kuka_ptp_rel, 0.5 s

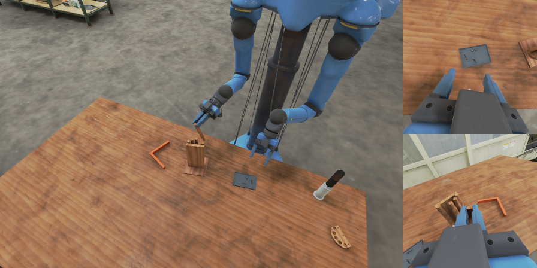R joints 0 -27 139 -26 -47 26, 451 -287 977, 88 -31 -36, -34 -94 -1, 14. L joints -32 -10 124 -12 -83 20, 439 49 864, 58 -8 -81, -17 -99 -2, 68. Torso joints 649. Base. Camera 1078 47 1724, -59 -29 -76, -43 90 -1

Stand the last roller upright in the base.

R: PTP_REL {A1 -15.72, A2 -4.67, A3 -11.69, A4 -55.42, A5 8.37, A6 54.39}
R: GRIP(0.4)
L: PTP_REL {A1 0.00, A2 -0.05, A3 0.06, A4 0.00, A5 0.01, A6 0.01}
